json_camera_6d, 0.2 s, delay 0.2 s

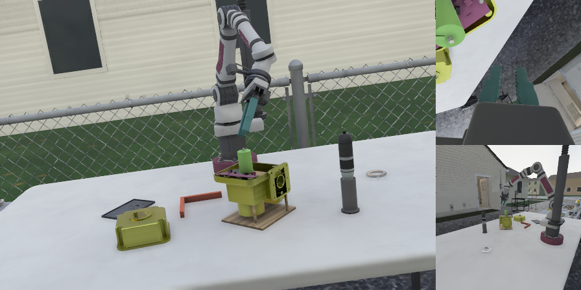R 67 -39 1173, -26 85 -45, 34 -36 -87, 17. Camera 1258, -14 -96 -23
{"arm": {"position": [0.067, -0.039, 1.173], "rotation": [0.903, 0.379, 0.202, 0.344, -0.357, -0.868], "gripper": 0.017}}

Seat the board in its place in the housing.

{"arm": {"position": [0.050, -0.061, 1.193], "rotation": [0.983, 0.129, -0.130, -0.098, -0.230, -0.968], "gripper": 0.017}}
